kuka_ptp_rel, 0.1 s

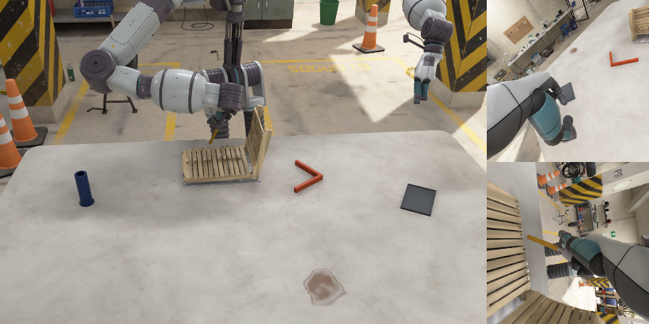R joints 38 56 -59 121 -73 95 29, 278 -145 134, -21 62 -75, -96 -26 5, 0, tips 86 116 97, 31 57 100, 7 49 86. L joints 68 78 -74 104 97 -44 -27, 603 417 235, 0 0 -100, -71 70 0, 16, tips 24 -33 133, 26 -84 135, 9 -55 93. Torso joints 561. Base. Camera 1711 -815 966, -75 37 -54, 44 90 0

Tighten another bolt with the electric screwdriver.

R: PTP_REL {A1 -0.83, A2 1.36, A3 0.98, A4 0.71, A5 0.93, A6 -0.97, A7 -2.56}
L: PTP_REL {A1 0.02, A2 0.09, A3 0.00, A4 0.19, A5 -0.12, A6 0.03, A7 0.16}
L: GRIP(15.7)
